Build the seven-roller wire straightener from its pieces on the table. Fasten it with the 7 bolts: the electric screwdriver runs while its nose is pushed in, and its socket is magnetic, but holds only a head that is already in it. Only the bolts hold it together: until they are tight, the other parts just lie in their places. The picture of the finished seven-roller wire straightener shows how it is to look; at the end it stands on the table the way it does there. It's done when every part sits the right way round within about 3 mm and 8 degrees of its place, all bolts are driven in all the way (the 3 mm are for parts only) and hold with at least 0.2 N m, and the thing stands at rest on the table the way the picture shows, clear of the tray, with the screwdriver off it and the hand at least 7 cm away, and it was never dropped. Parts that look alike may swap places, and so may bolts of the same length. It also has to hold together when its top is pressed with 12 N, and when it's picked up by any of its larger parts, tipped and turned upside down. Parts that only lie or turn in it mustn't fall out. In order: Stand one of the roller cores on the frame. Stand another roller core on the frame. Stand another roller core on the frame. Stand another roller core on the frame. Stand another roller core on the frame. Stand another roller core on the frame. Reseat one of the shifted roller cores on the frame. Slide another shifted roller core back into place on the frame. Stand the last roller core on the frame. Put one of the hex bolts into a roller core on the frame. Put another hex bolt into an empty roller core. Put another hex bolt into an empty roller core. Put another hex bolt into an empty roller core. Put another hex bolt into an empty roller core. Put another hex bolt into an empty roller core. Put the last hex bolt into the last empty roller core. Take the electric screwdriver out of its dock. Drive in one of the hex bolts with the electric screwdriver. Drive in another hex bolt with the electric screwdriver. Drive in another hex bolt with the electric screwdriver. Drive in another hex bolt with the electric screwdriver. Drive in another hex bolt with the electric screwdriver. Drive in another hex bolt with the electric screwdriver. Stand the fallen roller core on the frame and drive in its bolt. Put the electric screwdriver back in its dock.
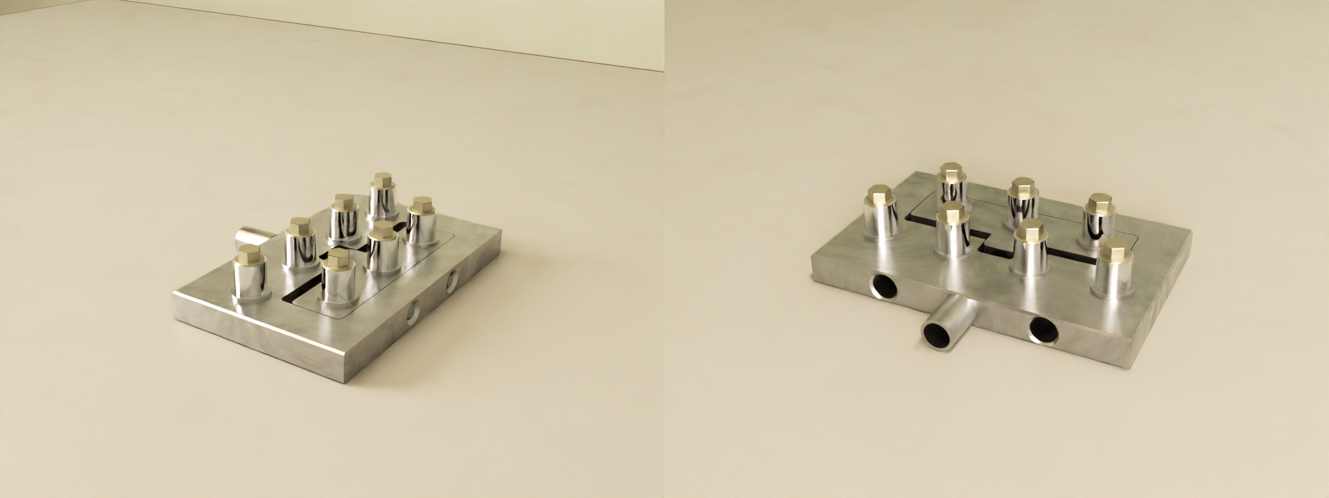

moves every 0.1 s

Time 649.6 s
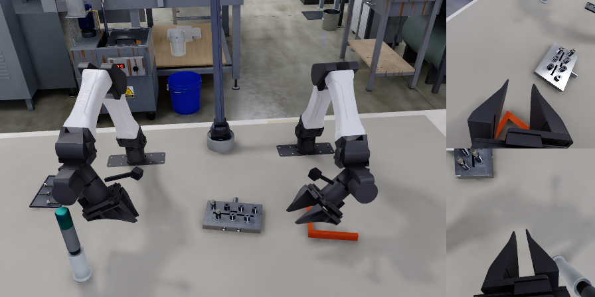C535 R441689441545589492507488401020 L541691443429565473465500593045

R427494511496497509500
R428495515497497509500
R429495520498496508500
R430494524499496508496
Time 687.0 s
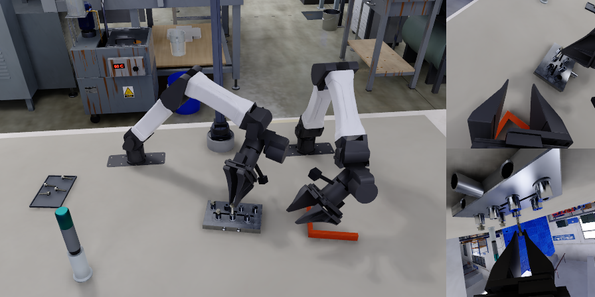C535 R500695457455554428587506450013 L541691443429565473464500593045

hold
hold
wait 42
R500501499
hold
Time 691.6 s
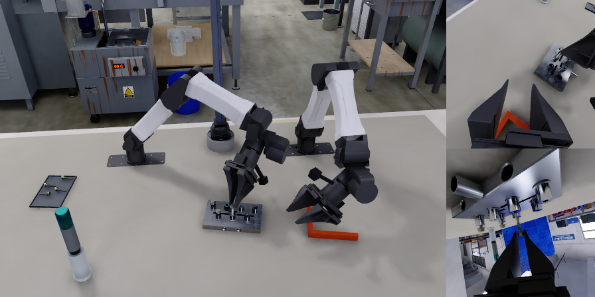C535 R500696457455553428587506450013 L541691443429565473465500593045

R500502499
hold
R500501498
hold
hold
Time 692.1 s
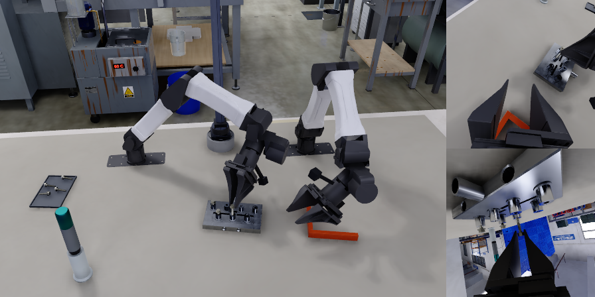C535 R500696457455553428586506450013 L541691443429565473464500593045

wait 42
R500501498
R500502497
R500503496
R500505495
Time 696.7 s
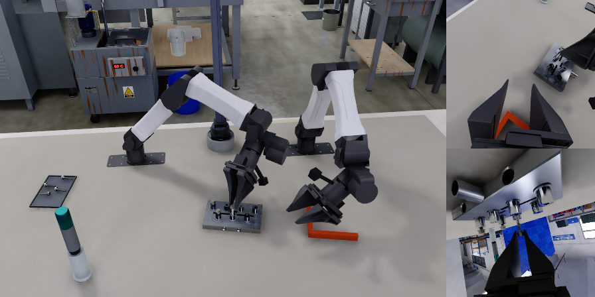C535 R500697457455553429586506450013 L541691443429565473464500593045

R500506496
R501508497
R501508498
R501509499
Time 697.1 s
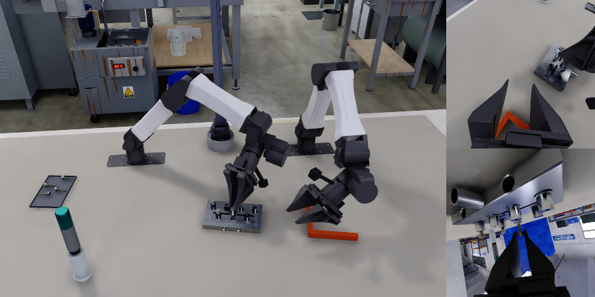C535 R500699457455553429586506450013 L541691443429565473464500593045

R501508499
R500507498
R500506498
R500505498
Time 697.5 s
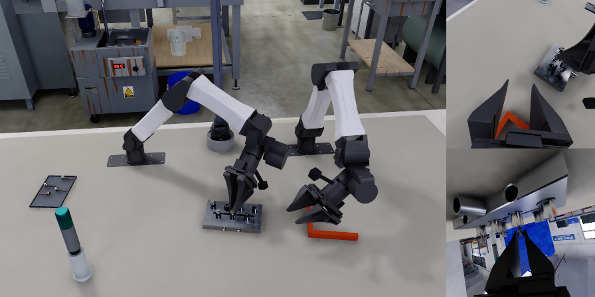C535 R500701457455553429586506450013 L541691443429565473464500593045

R500503498
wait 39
R499499498
R499499497
R498498496
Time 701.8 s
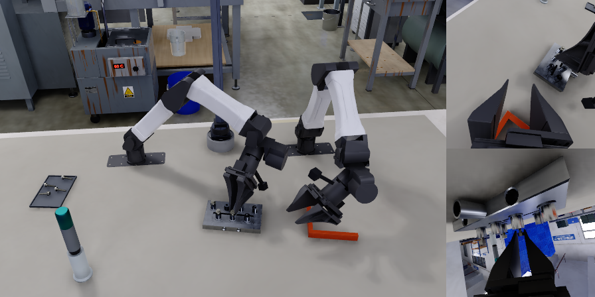C535 R500702457455553428586505450013 L541691443429565473464500593045

R498497496
R498496496
hold
hold
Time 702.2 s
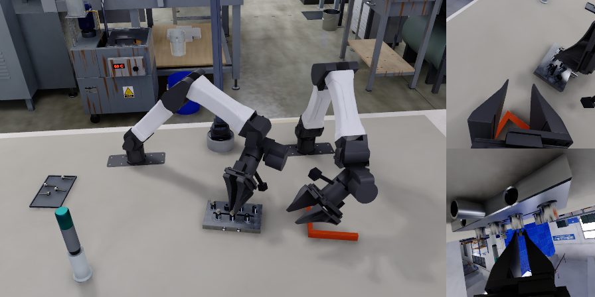C535 R500701456455553428586506450013 L541691443429565473464500593045

hold
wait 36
R500497498499500500514
R500497498499500500507
hold
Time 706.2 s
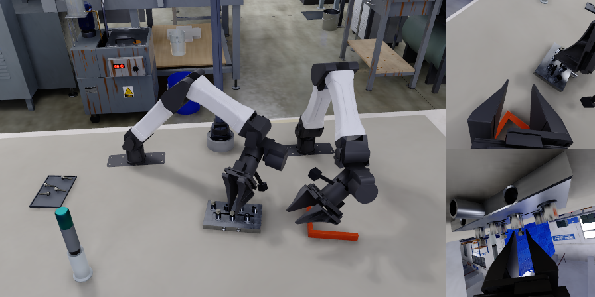C535 R500701456455553428586505450020 L541691443429565473464500593045

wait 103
R499498499
hold
hold
hold
hold
hold
hold
hold
hold
hold
hold
hold
hold
hold
hold
hold
hold
hold
hold
hold
hold
hold
hold
hold
hold
hold
hold
hold
hold
hold
hold
hold
hold
hold
hold
hold
hold
hold
hold
hold
hold
hold
hold
hold
hold
hold
hold
hold
hold
hold
hold
hold
hold
hold
hold
hold
R500497499
R500495499
R500492499
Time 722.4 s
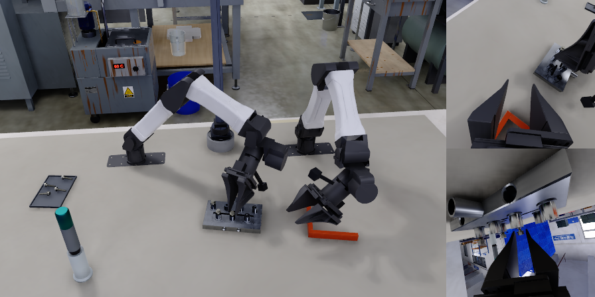C535 R500701456455553428586505450020 L541691443429565473464500593045

R499487498
R496482497500500501500
R489479494501502502500
R478479490504505502500
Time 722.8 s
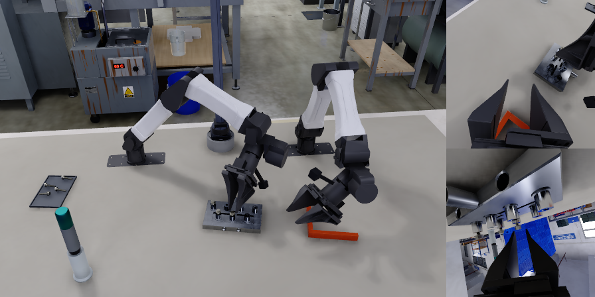C535 R500698455455553428586504449020 L541691443429565473464500593045

R462483484509509503500
R448487479513512503500
R437491478517514503500
R432494481520515502500
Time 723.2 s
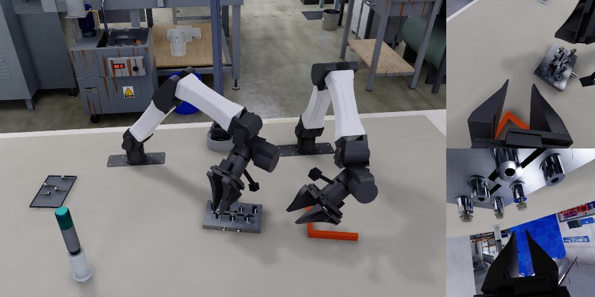C535 R487693448446557438579509439020 L541691443429565473464500593045

R430495485521515500500
R429496490522515498500
R429495494522515496500
R428496499522515494500
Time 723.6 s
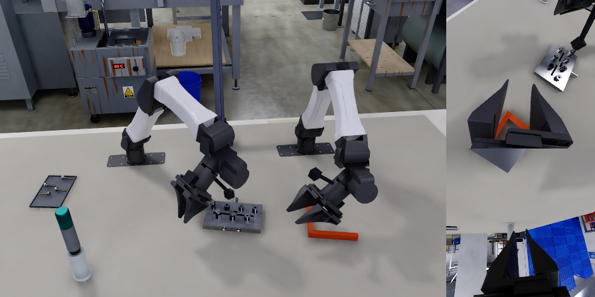C535 R464691441437566460567520428020 L541691443429565473464500593045

R428497502521514492500
R428497506520514490500
R430496509518514488500
R432496513517514486500
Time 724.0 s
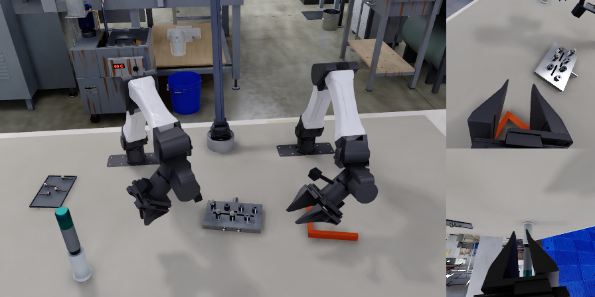C535 R441690441437576483554528421020 L541691443429565473464500593045

R434495517516513485500
R435495522515513483500
R436495526513513482500
R438495530512513481506
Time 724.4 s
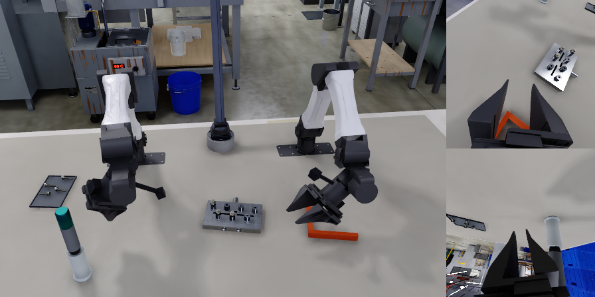C535 R418689445446584504543531415020 L541691443429565473464500593045

R441494534510513480500
R443493537508513479500
R446492541505513478500
R450492545503512477496
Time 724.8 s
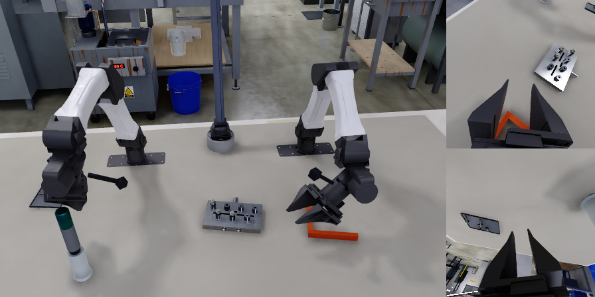C535 R400687454461590517534531411026 L541691443429565473464500593045

R454492548501512476500
R458492551499512476500
R462492553496512476500
R466492555493513477500
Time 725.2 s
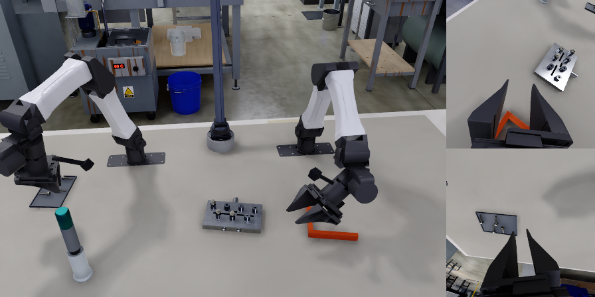C535 R381685471485596522521525405022 L541691443429565473464500593045

R471492557490513478500
R476492557488513479500
R482491557485512481500
R487491555484512483500
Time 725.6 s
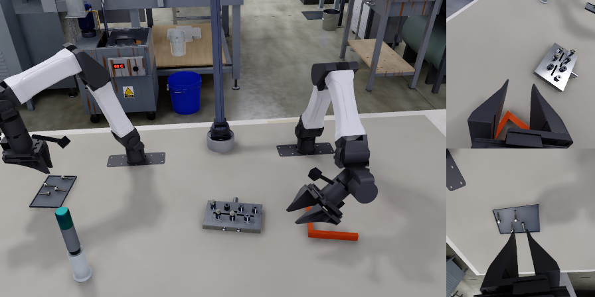C535 R371683489506599514505513401022 L541691443429565473464500593045

R492492553482511485500
R496496547483510487500
R500505535486507488500
R503514522490504489500
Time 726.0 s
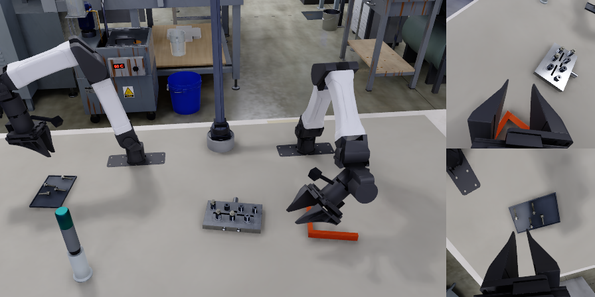C535 R367682506519598498490500400022 L541691443429565473464500593045

R504523510494501489500
R502530502497499490500
R500534498499499491500
R499536497500499492500
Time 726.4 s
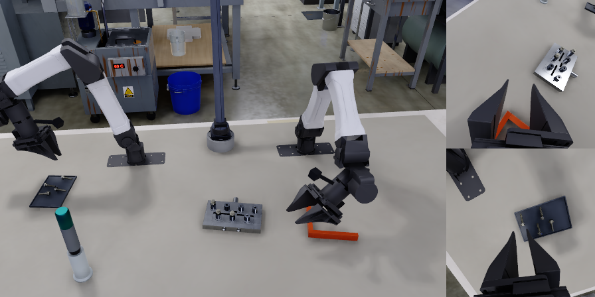C535 R369690509532595495489498401022 L541691443429565473465500593045

R498536497500499493500
R498533497500499494500
R497528497
R497521497499500498500
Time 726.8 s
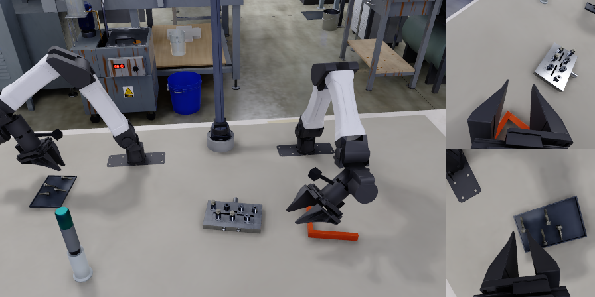C535 R370699509540592497489501401022 L541691443429565473464500593045

R497514497
hold
R498505498
hold
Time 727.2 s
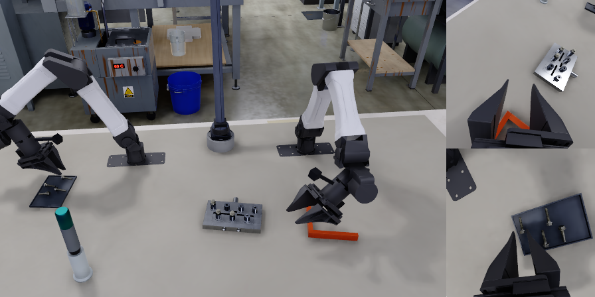C535 R369702509540592497489501401022 L541691443429565473464500593045

hold
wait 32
R500502498
R500504497
R499507497
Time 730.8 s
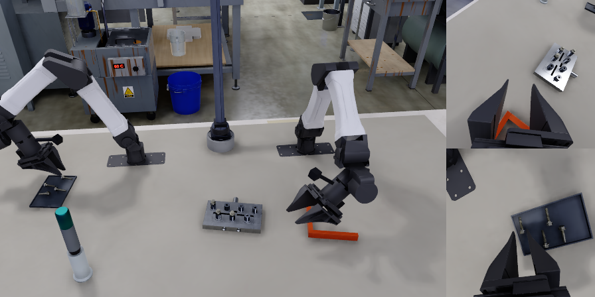C535 R369703509540592497489501401022 L541691443429565473464500593045

R499512497
R498515497499500500500
R498515498
R497514498
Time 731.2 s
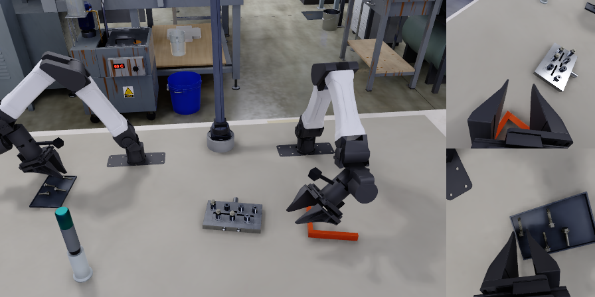C535 R369706509541591497489502401022 L541691443429565473464500593045

hold
hold
hold
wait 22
R499503498499500501495
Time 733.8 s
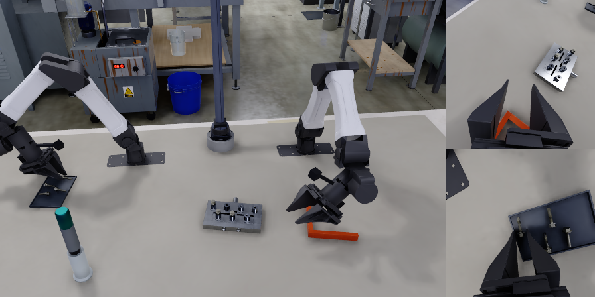C535 R369707509541591497489501401022 L541691443429565473464500593045

hold
R498503498499500501495
hold
R498503498498500501496
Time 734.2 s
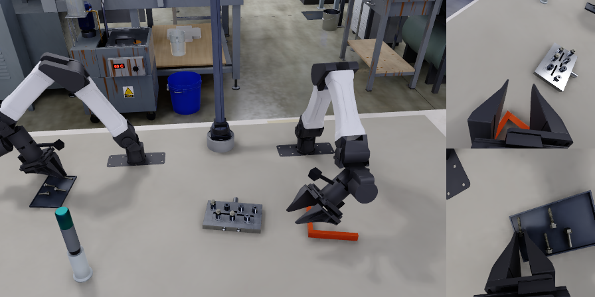C535 R369707509541591497489502401014 L541691443429565473464500593045

hold
R498503498498500501496
hold
R497503497
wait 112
R497501498
R497497498
R497489497
R497480497
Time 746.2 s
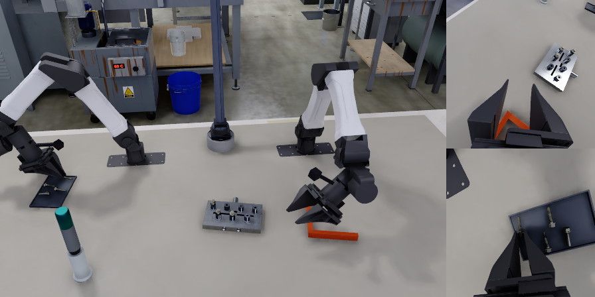C535 R368707509540592497489501401013 L541691443429565473464500593045

R499470498
R503463498500500499500
R507463494502498498500
R510467488505495499500
